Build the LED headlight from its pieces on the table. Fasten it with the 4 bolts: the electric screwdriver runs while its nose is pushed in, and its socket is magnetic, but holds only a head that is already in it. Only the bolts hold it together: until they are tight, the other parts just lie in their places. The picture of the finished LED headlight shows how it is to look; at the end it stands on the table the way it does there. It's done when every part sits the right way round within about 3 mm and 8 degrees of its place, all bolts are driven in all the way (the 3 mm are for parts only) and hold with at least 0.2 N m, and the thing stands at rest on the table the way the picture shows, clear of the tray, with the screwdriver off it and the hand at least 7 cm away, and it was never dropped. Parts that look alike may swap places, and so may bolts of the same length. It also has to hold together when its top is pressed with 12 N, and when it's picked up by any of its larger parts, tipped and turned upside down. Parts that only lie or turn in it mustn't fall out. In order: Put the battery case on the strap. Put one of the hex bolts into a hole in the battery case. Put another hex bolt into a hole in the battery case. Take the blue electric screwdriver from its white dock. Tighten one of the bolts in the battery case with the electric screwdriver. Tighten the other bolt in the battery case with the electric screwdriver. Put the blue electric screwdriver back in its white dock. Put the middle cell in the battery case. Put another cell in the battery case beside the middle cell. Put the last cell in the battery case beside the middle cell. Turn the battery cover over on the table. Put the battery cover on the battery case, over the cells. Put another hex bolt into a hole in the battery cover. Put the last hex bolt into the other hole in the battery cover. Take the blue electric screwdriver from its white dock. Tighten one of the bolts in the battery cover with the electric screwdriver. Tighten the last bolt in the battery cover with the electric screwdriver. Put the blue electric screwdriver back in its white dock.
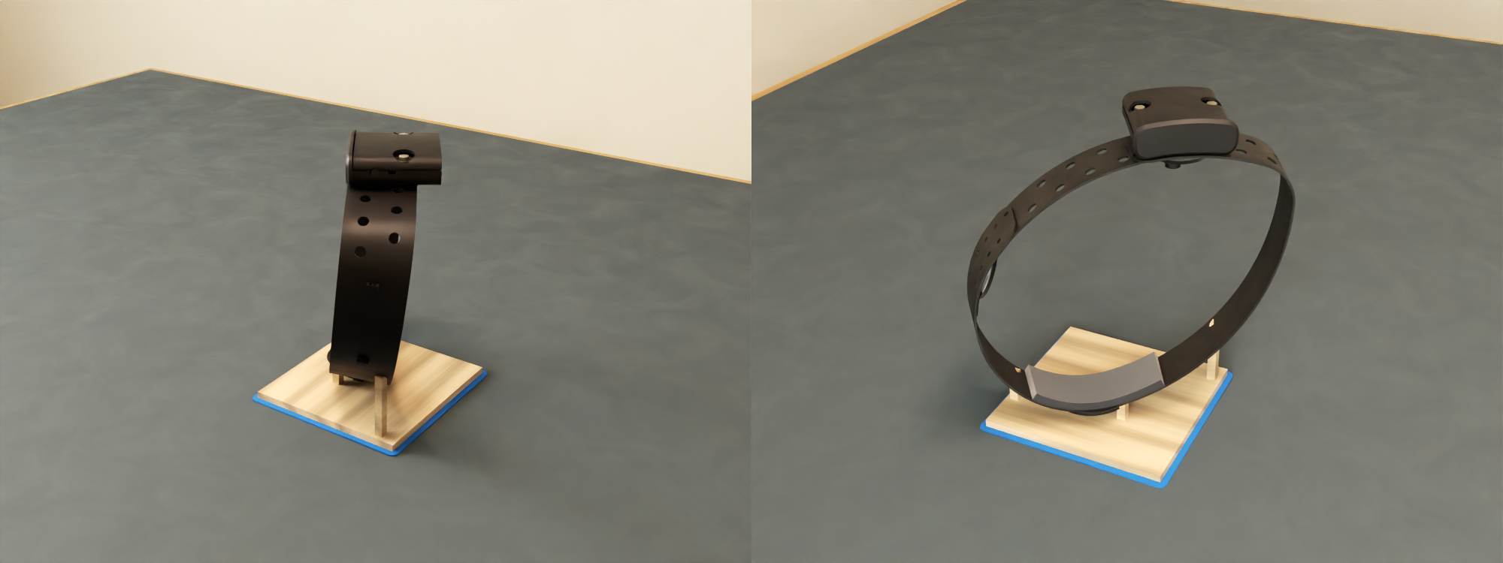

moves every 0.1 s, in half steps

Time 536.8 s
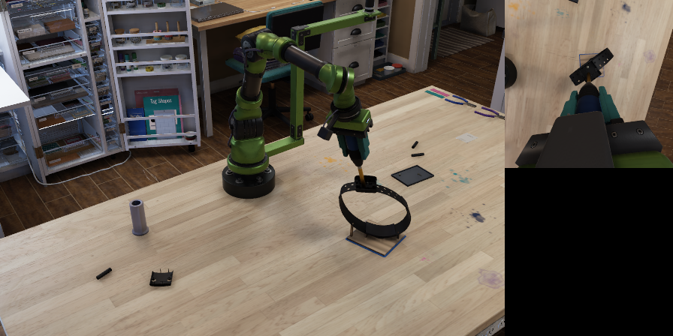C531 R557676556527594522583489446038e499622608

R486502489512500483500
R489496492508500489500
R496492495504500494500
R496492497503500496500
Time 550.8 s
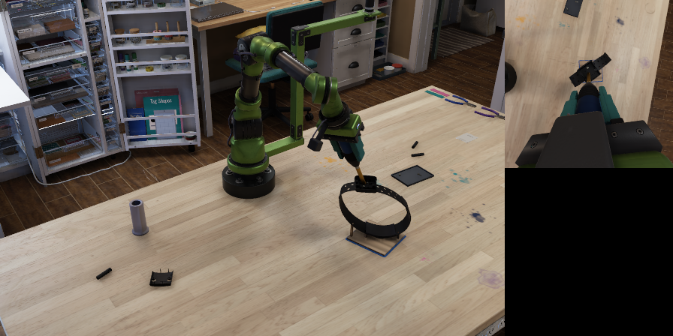C531 R555675554536589528582485445038e497623605

R496490500500502500500
R492476502499504498500
R477466502499512494500
R458464505498522492500
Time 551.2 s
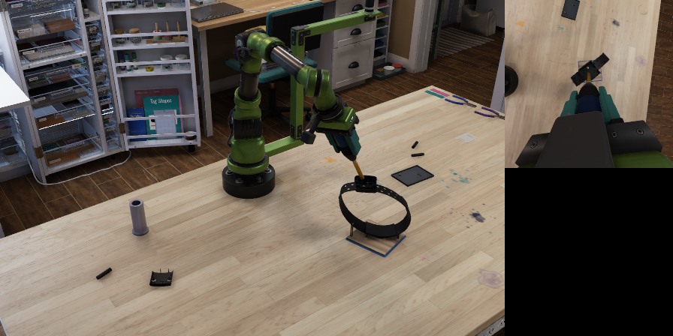C531 R551670554540588525577482439038e495622608

R438468505499530494500
R423472506500534496500
R410480506501534497500
R403486507500532500500
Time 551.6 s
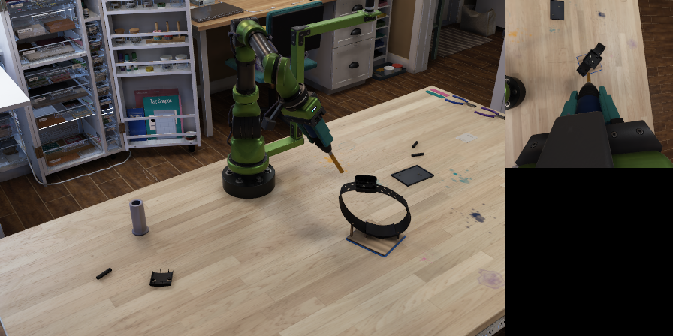C531 R534665556548587513559479422038e490618622

R400494508503532505500
R399500511504530509500
R397502512503530512500
R396502510502530513500
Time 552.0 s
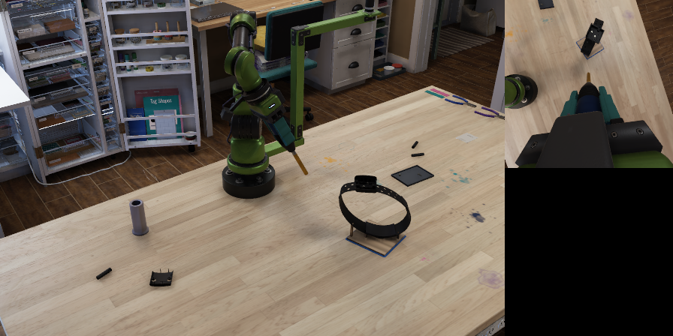C531 R511665558545589504540483410038e489616632

R397504512502530514500
R399508515503530516500
R400512517504532518500
R398514518505532520500
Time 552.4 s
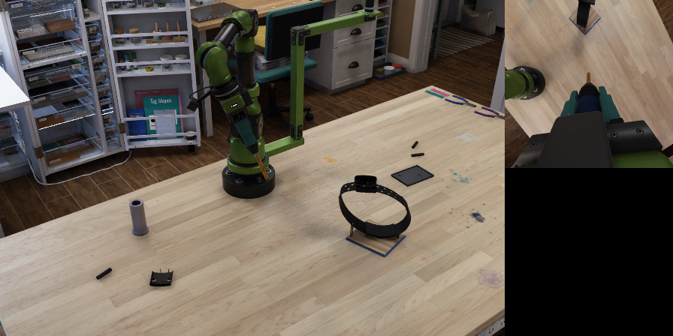C531 R489668561534594496519489402038e489616638

R396516519505532520500
R396518519504534518500
R399520520504536518500
R399522522504536518500
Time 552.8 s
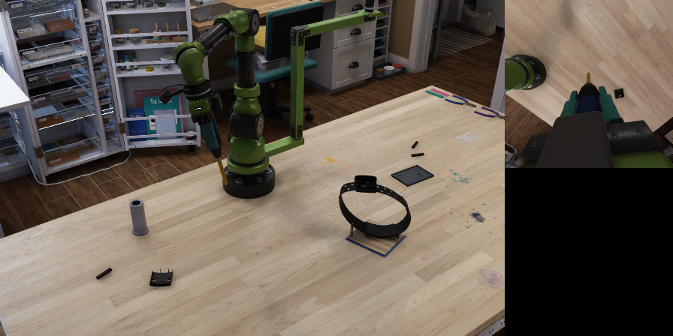C531 R467672566519598493494494400038e489616640

R401524521504534518500
R401526521505534515500
R401528521506536513500
R402528523505536511500
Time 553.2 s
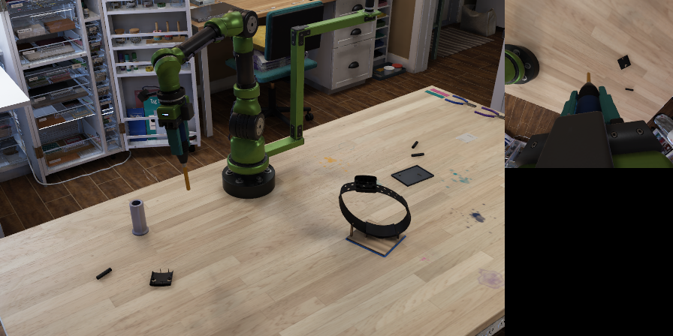C531 R445679570507600493468496405038e487616638

R402528523504534509500
R401528521505532506500
R408530520507530505500
R412528520506528504500e478508444
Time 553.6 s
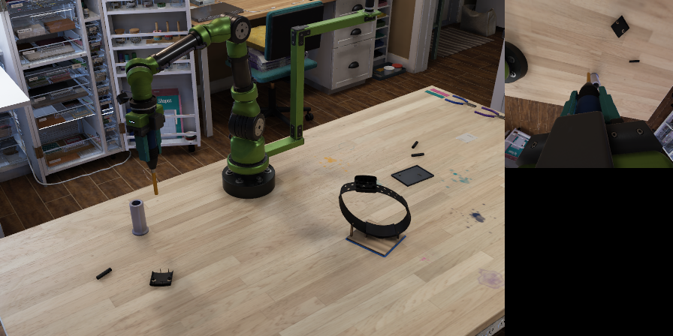C531 R424685575501600497447498415038e482617629

R424526517505526502500
R431526513505522502500
R451528513503514501500
R473532509500508500500e490510469
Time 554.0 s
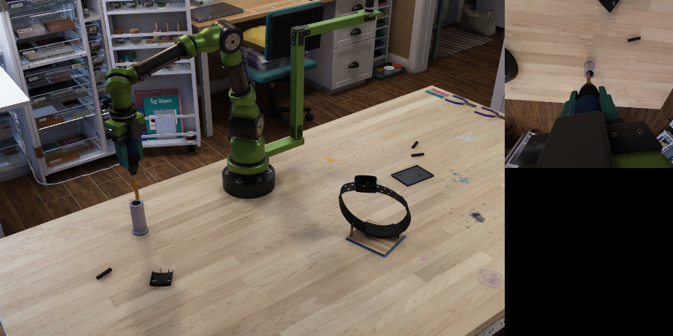C531 R412692578500600500436500424038e477619618

R488538503
R497544499
R501554502
R501560502
